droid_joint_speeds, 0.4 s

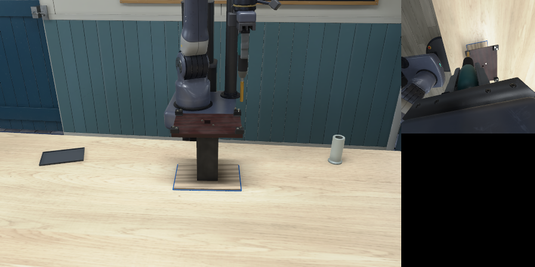R joints -29 15 71 1 94 -71, 411 201 392, -1 1 -100, 99 17 0, 34. Torso joints 466. Base. Camera 1507 201 649, -90 -10 -43, -11 99 -1

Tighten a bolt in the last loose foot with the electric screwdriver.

[0.02, 0.00, 0.04, 0.00, -0.04, -0.02, 1.00, 0.000, 0.000, 0.000, 0.000]
